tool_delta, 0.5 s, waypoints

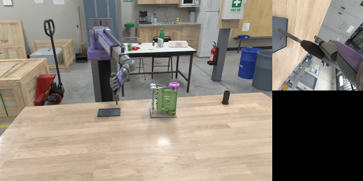R -185 473 1088, -90 33 -28, 32 7 -94, 0, tips 65 96 79, 21 46 90, 5 38 85, -11 35 80, -28 42 75. Base. Camera 659, -1 42 91, 100 1 0

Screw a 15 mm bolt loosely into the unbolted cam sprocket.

R498501506500501500500t500500500i500497495m500499494r500499495l500500499
